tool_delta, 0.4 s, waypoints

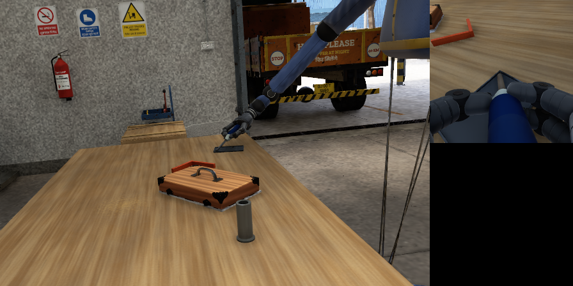R 34 406 1852, -67 48 -56, -56 17 81, 16, tips 0 -20 157, 15 15 159, -15 22 159. Base. Camera 1222, -2 23 97, 100 8 0

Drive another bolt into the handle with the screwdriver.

R500501499499500489485t500512493i500496499m500482490 B500500500
